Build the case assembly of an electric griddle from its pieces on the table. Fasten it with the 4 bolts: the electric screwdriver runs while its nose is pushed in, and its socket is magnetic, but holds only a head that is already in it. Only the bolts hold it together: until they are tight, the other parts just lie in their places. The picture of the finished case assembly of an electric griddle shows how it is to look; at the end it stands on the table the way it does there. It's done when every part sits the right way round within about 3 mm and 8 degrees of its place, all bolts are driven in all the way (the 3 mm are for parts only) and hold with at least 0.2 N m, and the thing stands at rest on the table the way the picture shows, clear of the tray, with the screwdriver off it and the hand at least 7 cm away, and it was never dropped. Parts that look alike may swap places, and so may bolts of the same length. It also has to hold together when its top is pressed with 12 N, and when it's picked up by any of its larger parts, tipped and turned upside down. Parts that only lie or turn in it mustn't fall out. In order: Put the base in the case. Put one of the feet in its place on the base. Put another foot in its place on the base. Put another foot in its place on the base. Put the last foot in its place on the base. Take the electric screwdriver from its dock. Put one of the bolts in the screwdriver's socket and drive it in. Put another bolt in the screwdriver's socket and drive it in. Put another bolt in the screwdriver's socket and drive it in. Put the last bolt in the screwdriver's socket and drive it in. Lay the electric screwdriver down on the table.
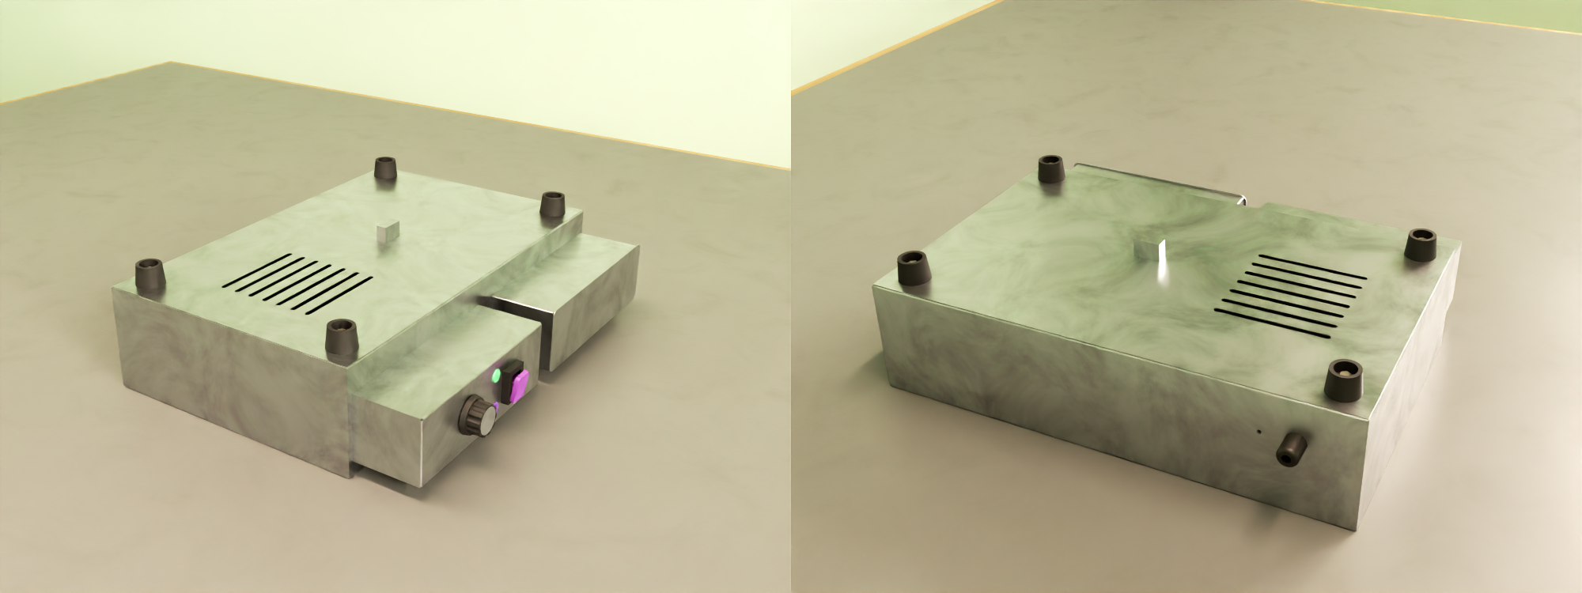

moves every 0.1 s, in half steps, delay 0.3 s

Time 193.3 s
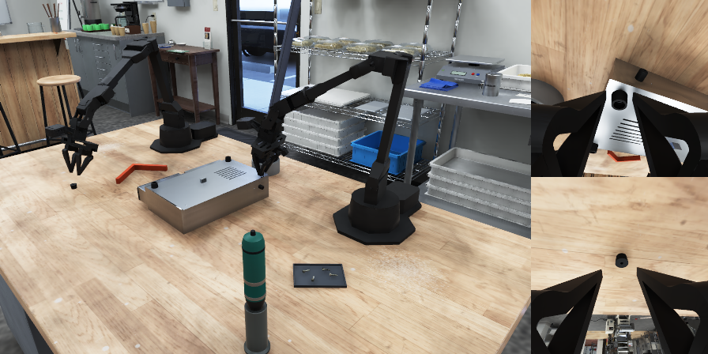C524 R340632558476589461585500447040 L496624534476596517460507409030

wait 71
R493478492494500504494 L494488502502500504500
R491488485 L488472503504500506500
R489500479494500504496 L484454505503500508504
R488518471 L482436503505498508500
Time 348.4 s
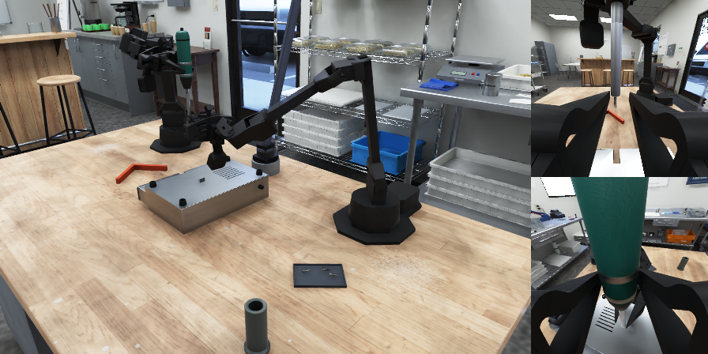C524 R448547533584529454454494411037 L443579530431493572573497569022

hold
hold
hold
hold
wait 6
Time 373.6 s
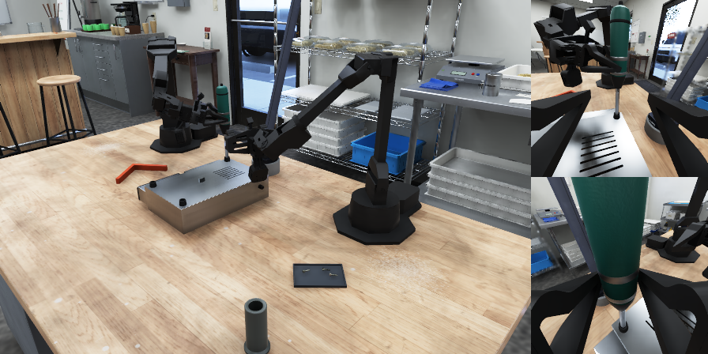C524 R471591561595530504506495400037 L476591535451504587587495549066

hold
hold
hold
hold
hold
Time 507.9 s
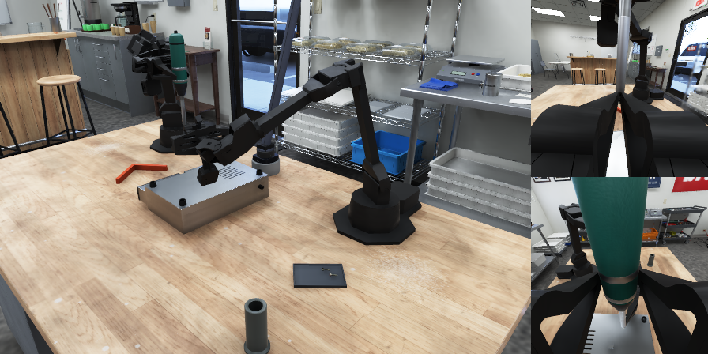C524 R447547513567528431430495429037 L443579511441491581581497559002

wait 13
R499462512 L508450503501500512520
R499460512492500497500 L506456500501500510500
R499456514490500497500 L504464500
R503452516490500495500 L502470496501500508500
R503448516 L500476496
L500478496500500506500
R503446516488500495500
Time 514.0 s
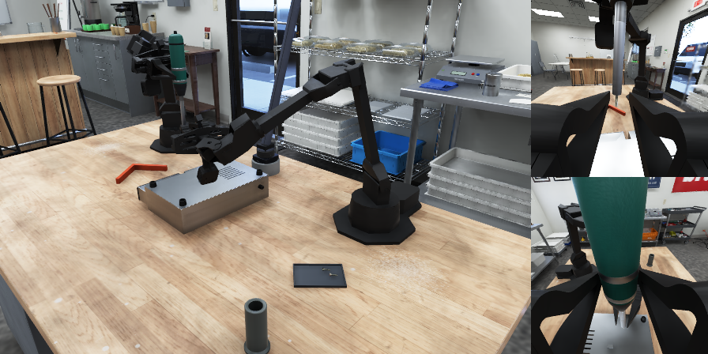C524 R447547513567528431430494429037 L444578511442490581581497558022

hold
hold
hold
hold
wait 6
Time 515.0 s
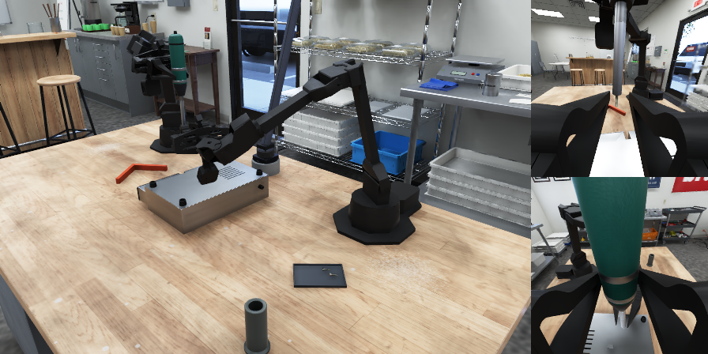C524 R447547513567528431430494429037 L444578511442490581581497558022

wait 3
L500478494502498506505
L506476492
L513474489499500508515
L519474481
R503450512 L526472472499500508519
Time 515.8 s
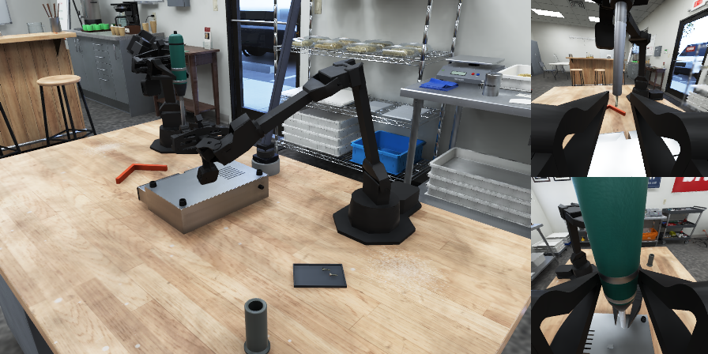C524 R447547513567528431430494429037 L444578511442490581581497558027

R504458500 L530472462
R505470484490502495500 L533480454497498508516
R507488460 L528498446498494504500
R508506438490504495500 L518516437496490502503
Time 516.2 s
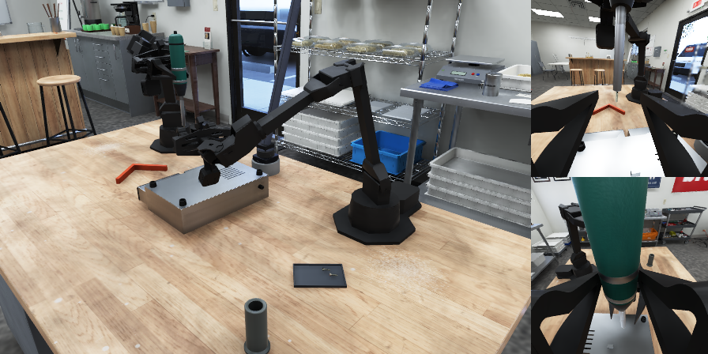C524 R447547513567528431430494429037 L445578509442490581582497558053

R511522425490504495500 L509534426496484500500
R513532419490504495500 L503550416494480498500
R515538419490504495500 L500568408494476494500
R513540425490504495500 L500574406493474492500
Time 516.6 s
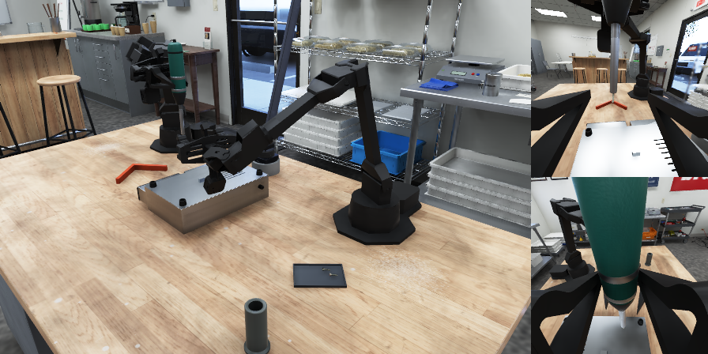C524 R447553506566528430428495430037 L449581500440491579580497560066

R504540436490506495500 L504574412493474492500
R497538450490506495500 L509566424493478492500
R492534465492506495500 L512550443494482494500
R489524477494504496500 L511534459
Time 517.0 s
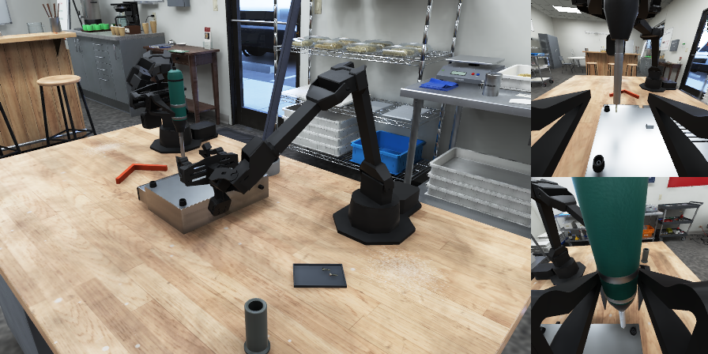C524 R448567492564528429427495432037 L449592486430497571571497570066

R489510487 L508516474498492500500
R486498493
R486480497
hold
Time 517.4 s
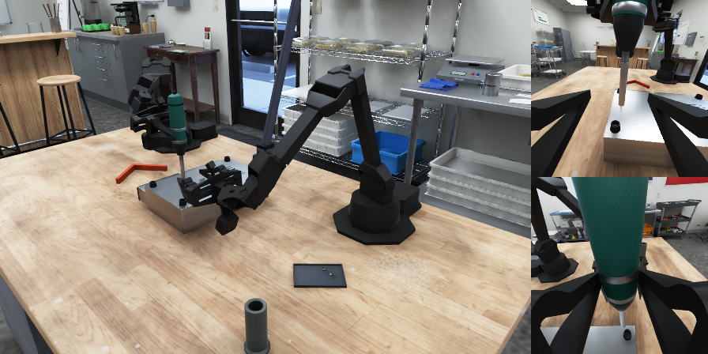C524 R448580486563529428426495433037 L450601478424502565565496576066

hold
hold
hold
hold
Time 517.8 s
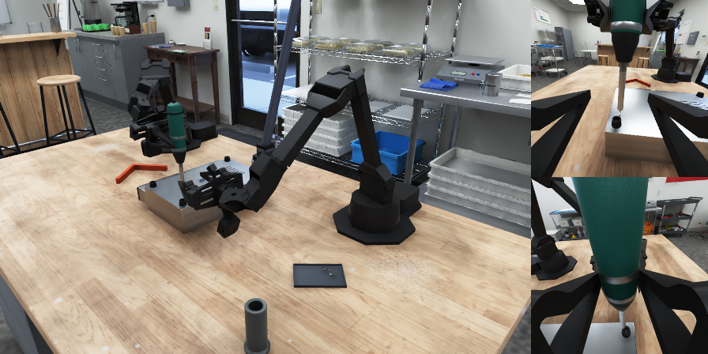C524 R447584486563529428426496433037 L451602477423502564564496577066

hold
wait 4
R494458502492502497500
hold
hold
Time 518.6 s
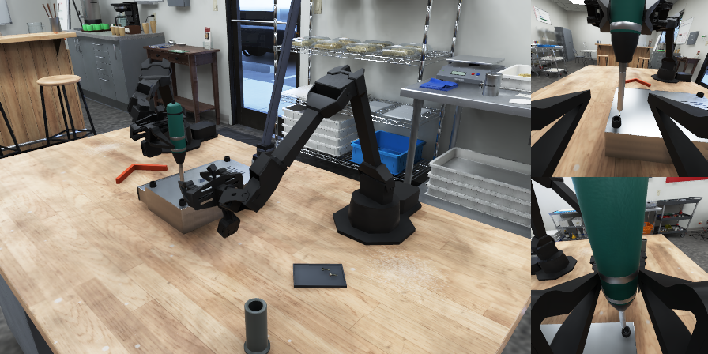C524 R447584486563529428426496433037 L451602477423502564564496577066

hold
R494454500492502497500
hold
hold
hold
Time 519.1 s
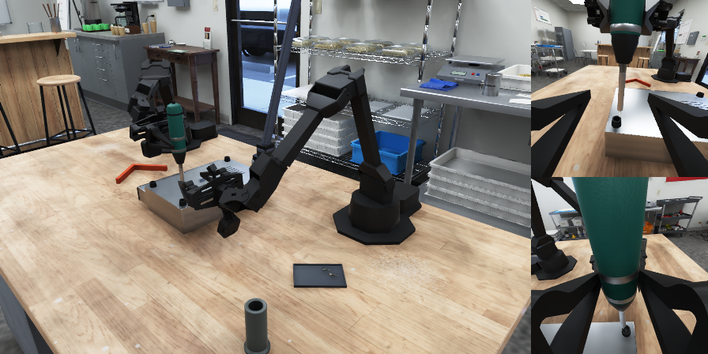C524 R447584486563530428426496433037 L451602477423502564564496577066

R496452500
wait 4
R496454500
R492462499
R490468499
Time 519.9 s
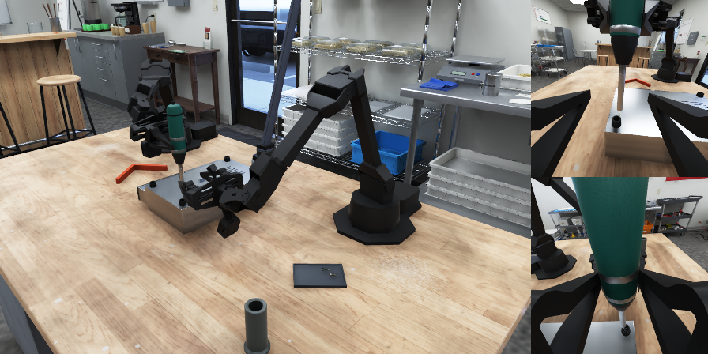C524 R446584486563530428426496433037 L451602477423502564564496577066

R488476497
R486478497
hold
hold
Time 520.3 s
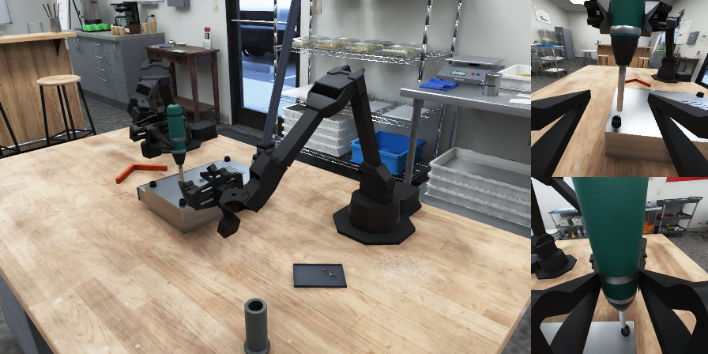C524 R446585486563530428426496433037 L451602477423502564564496577066

R492460499
hold
hold
hold
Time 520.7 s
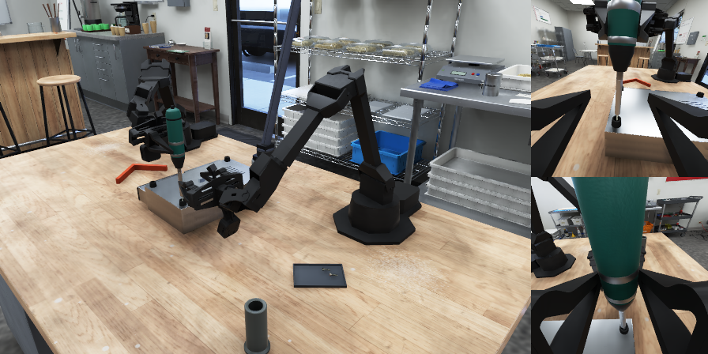C524 R445587485563530428426496433037 L451602477423502564564496577066

hold
hold
hold
hold
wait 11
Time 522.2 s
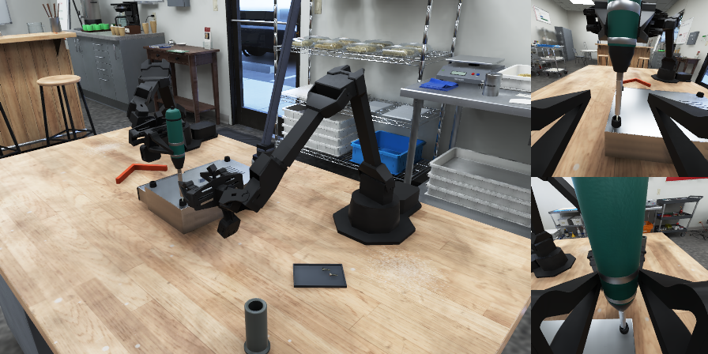C524 R445587485563530428426496433037 L451602477423502564564495577066

hold
R498454500
R500452500
R504452500
R506452500
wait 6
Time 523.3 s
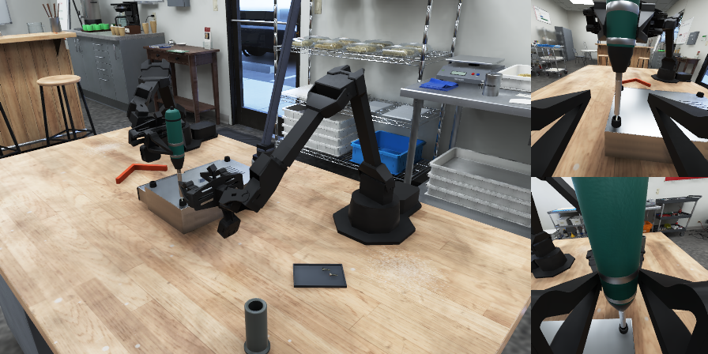C524 R445588485562530428425496434037 L451602477423502564564495577066

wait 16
R506446500
R504442500
R502438498
R500434496
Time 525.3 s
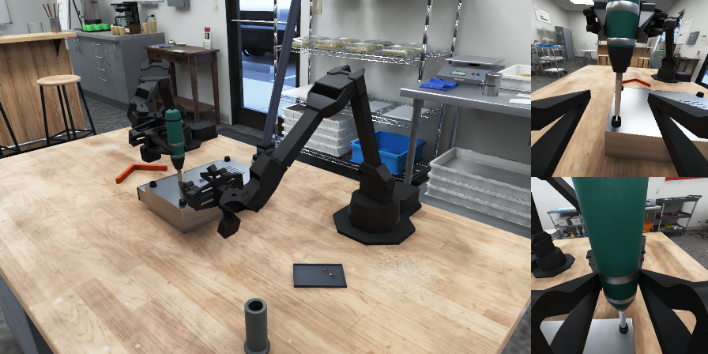C524 R445588485562530428425496434037 L451603477423502564564495577066

hold
hold
hold
R498444500
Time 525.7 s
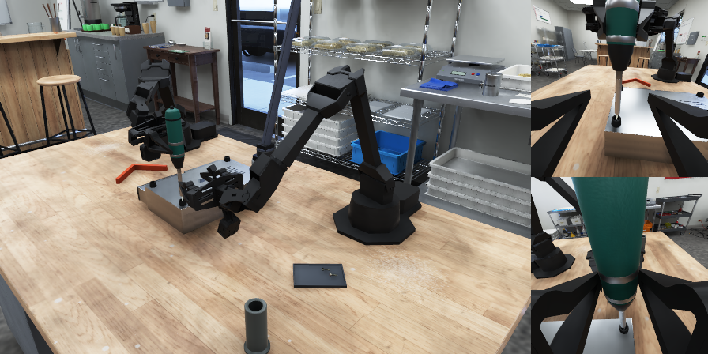C524 R445587485562531428425497434037 L451603477423502564564495577066

hold
hold
hold
hold
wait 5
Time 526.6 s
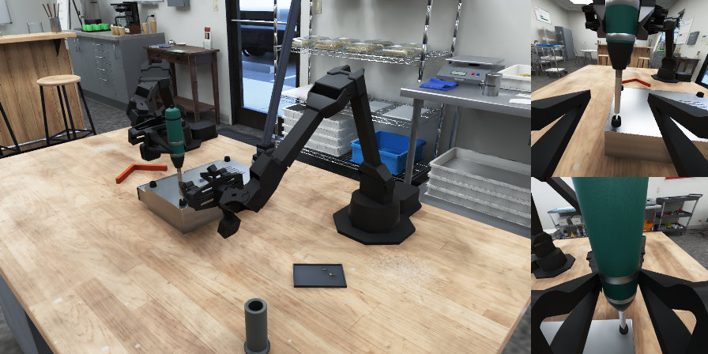C524 R445587485563531428425497434037 L451603477423502564564495577066

hold
hold
hold
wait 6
R498446500
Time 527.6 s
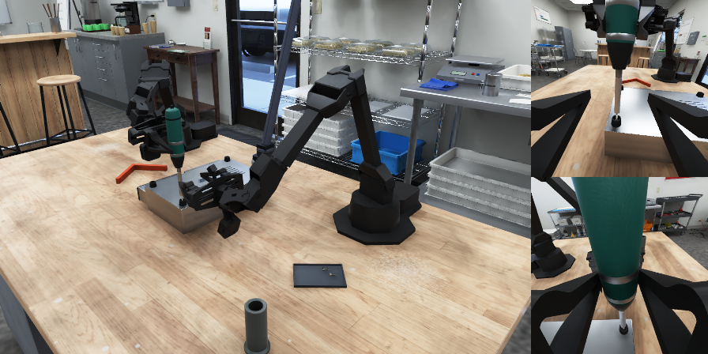C524 R445587485563531428425497434037 L451603477423502564564495577066

R498448502
R498454502
R498458504
R500462506
R500462506
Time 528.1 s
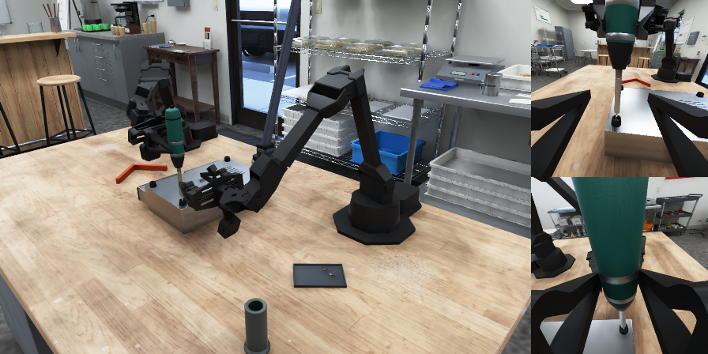C524 R445587485563530428425496433037 L451603477423502564564495577066

R500456504
hold
hold
hold
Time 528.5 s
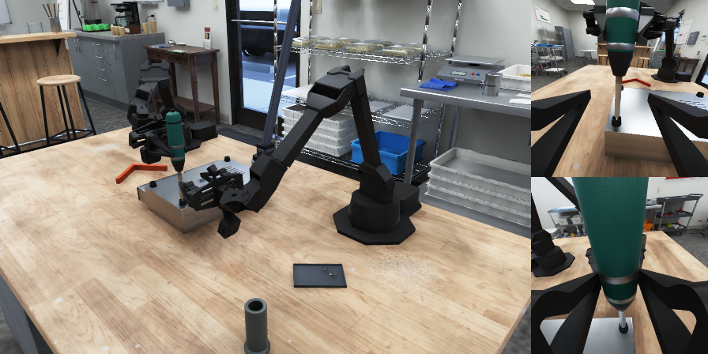C524 R445589485563531428425496433037 L451603477423502564564495577066

hold
hold
hold
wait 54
R500442500
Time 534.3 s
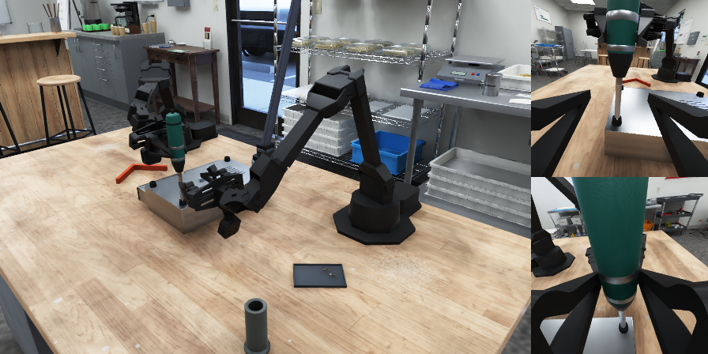C524 R445590485562531428425497434037 L451603477423502564564495577066

R498440498
R498440494
R497438492
hold
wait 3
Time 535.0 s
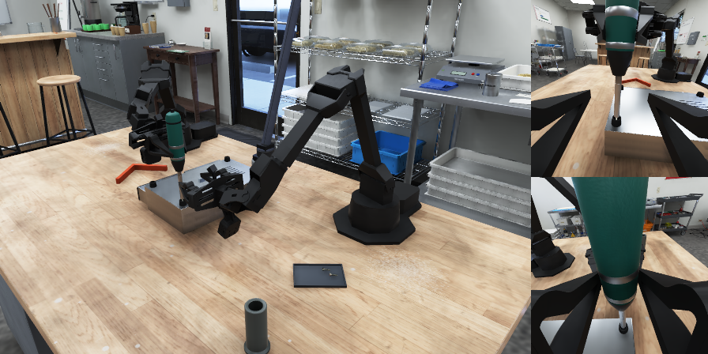C524 R445589485563530428425497434037 L451603477423502564564495577066

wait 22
R496446498
R496448498
R496452500
R494456502
R494460502
R494462504
hold
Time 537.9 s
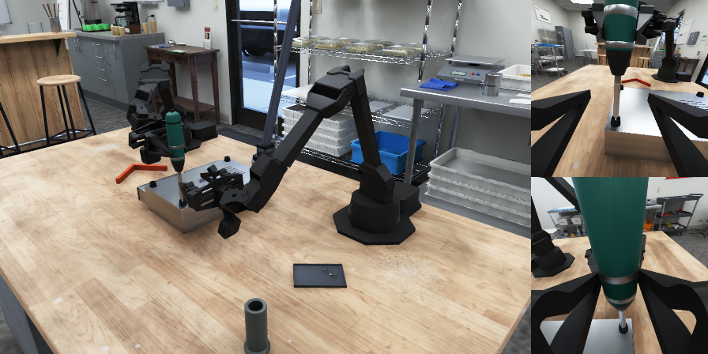C524 R445589484563530428426496433037 L451603477423502564564495577066

R494456502
hold
hold
hold
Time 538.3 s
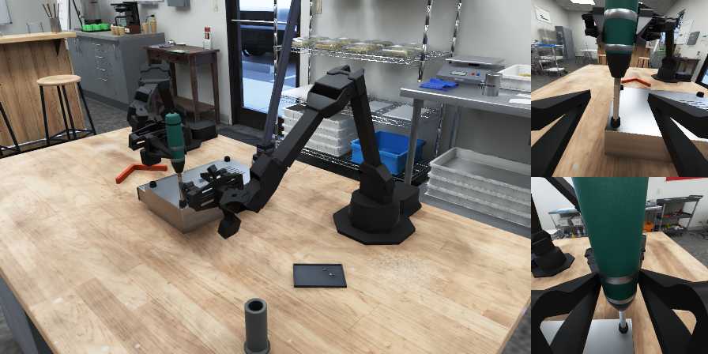C524 R445590484563529428425497433037 L451603477423502564564495577066

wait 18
R498450504
R500444502
R504436502
R506428502
R510426503
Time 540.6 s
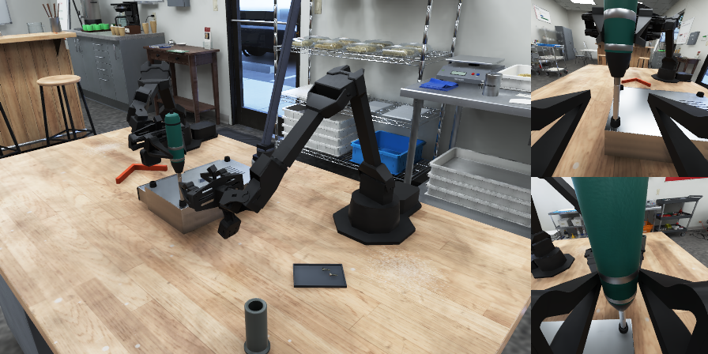C524 R445590484563529428425497434037 L451603477423502564564495577066

R512424501
hold
hold
hold
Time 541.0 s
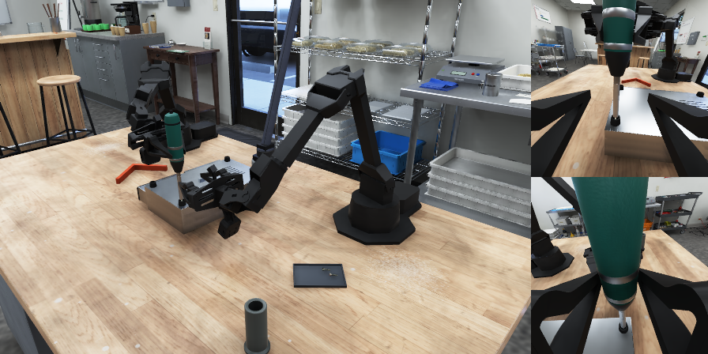C524 R445589484562531428425497434037 L451603477423502564564495577066

R508436503
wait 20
R506436504
R506438506
R505438508
hold
hold
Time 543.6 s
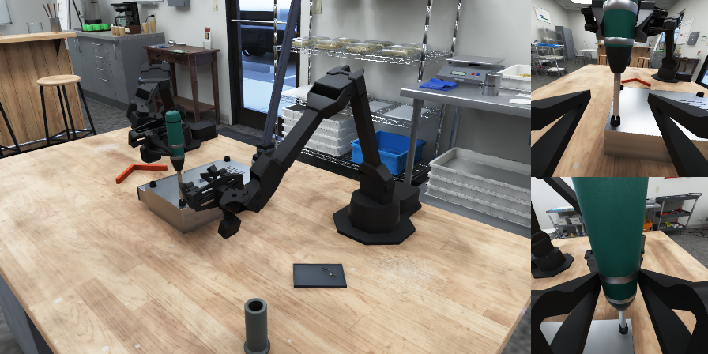C524 R446588484562531428425497434037 L451603477423502564564495577066

hold
hold
hold
hold
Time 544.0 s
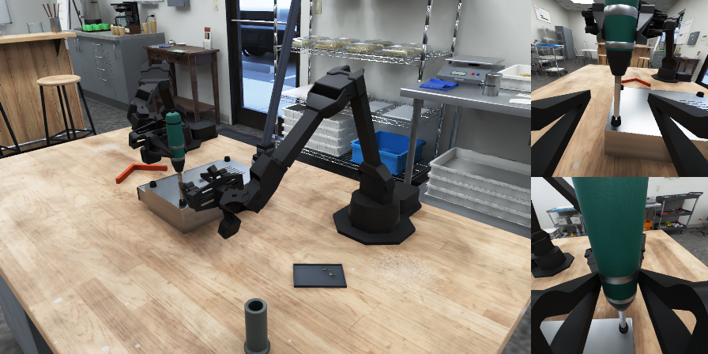C524 R446589484562531428425497434037 L451603477423502564564495577066

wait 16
R503434508
R504438506
R504444506
R504444506
R504446506
hold
R504444506
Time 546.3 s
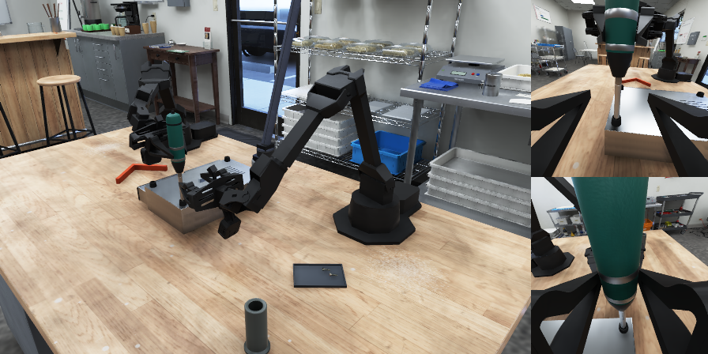C524 R446590484562531428425497434037 L451603477423502564564495577066

hold
hold
hold
hold
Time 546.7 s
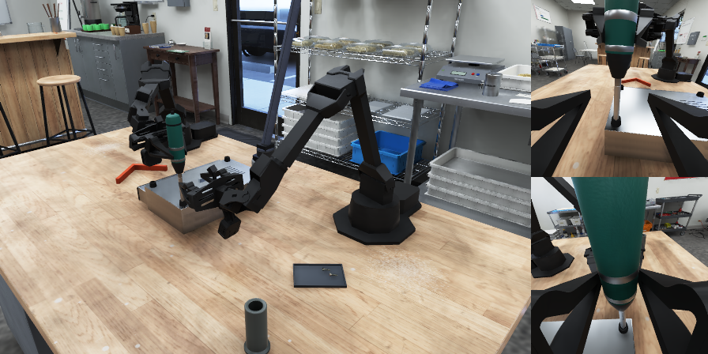C524 R446590484562530428425497434037 L451603477423502564564495577066

hold
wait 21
L502482506498502502497
L509478521498504498500
L521478541495508490490
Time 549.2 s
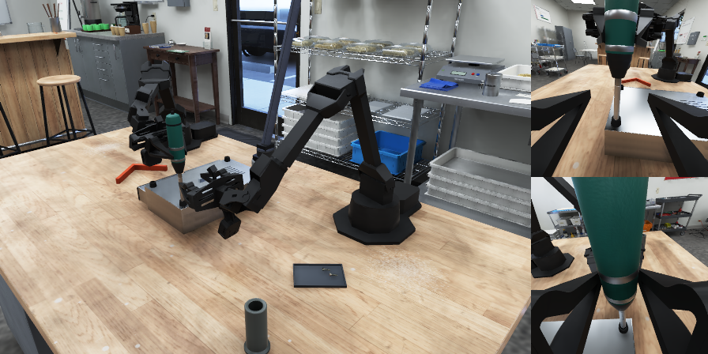C524 R446590484562530428425497434037 L451603477423502564564495577066

L536480568491514479500
L549486587486518471489
L564494600480520461500
L572504601475518456486
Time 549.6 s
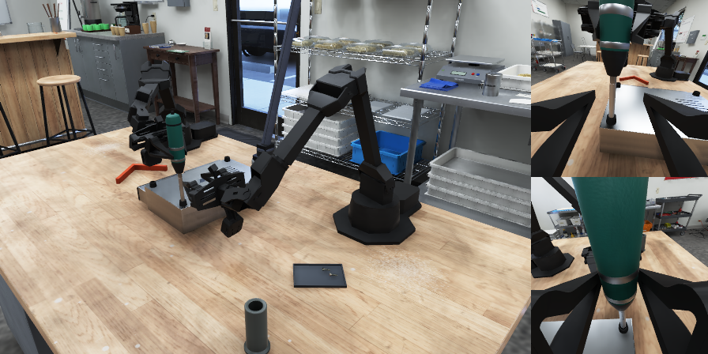C524 R446590484562530428425497434037 L453603479425506565565492576055

L574516591469514454500
L556530570461508455483
L521538543453502459500
L485540519448496467484
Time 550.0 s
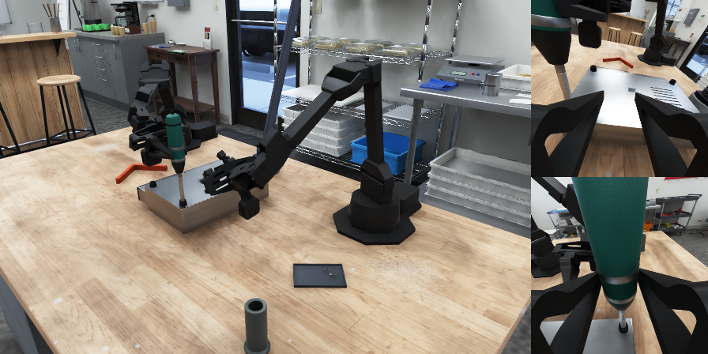C524 R446590484562530428425497434037 L462605494436529571569481570033

L450536501447492479500
L433526490452490491490
L433524490462490498500
L446520495474492500500
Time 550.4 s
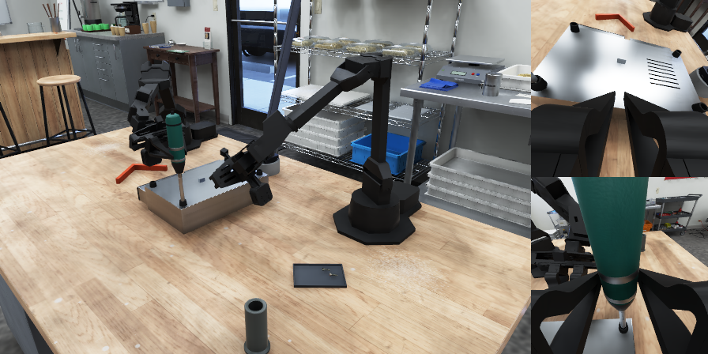C524 R445590484562530428425497434037 L466614502449560561564479574006

L468518498484496503500
L484512499
L490502499
hold
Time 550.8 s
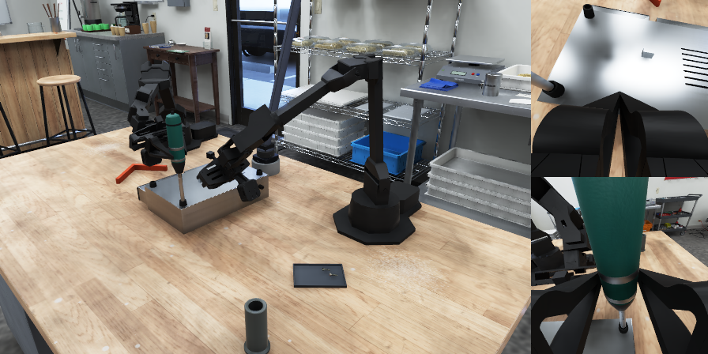C524 R446590484562530428425497434037 L458620501449573546559491580000

L496494502500500502500
hold
hold
hold
hold
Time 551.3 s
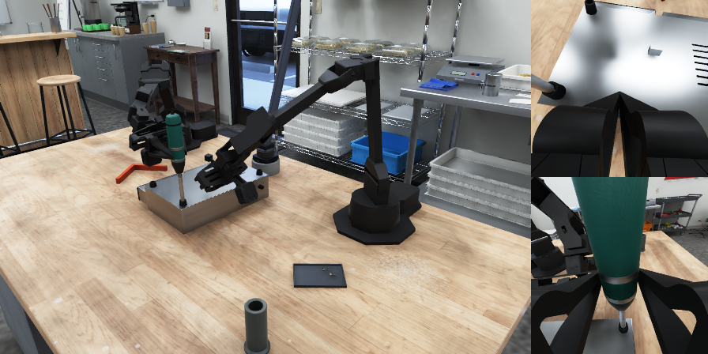C524 R445590484562530428425497434037 L457622500449574544559493581000

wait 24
L496494502500500500500
L494496500
L494498500
L490496499
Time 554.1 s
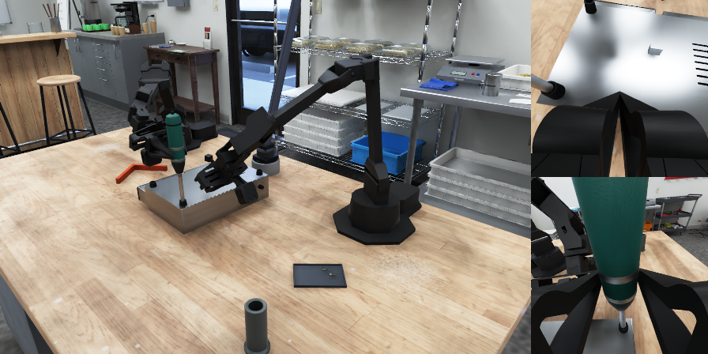C524 R445590484562530428425497434037 L457622500449574544559493580000

L490496497500500502500
L490500497500500500500
L494506498500500498500
L498510498
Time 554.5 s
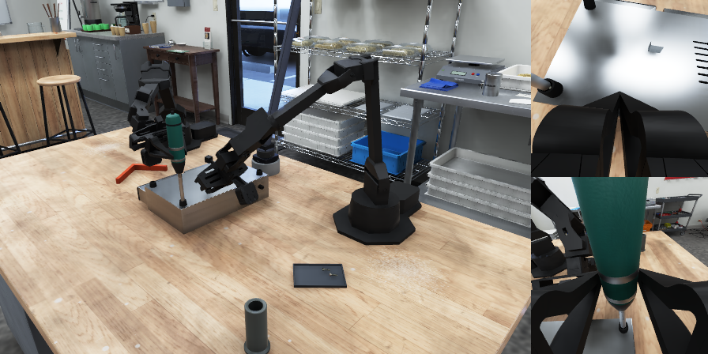C524 R445590484562530428425497434037 L457623500450575544559493580000

L502516496498500496500
L506522496498500494500
L508528497499502492500
R504448504 L510532497
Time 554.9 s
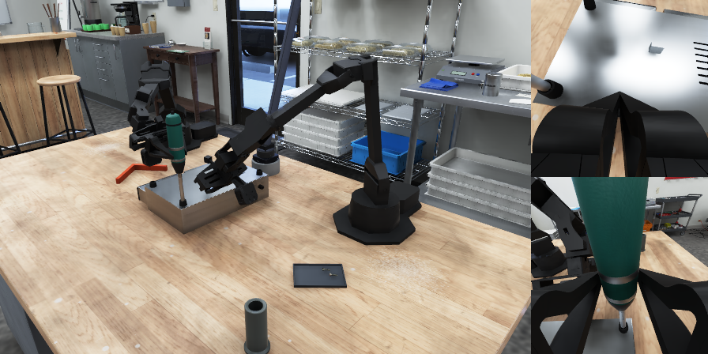C524 R445590484562530428425497434037 L457623500450574544559492580000

R502460502494500498500
R502474500496500498500
R502488500498500500500
R502502498500498500500
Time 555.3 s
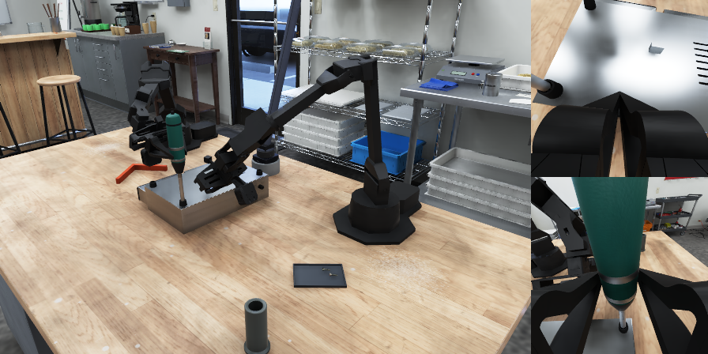C524 R445590484562530428425497434037 L457623500450574544559492580000

R502516498504498500500
R502522498
R502520500
R502518500504500502500
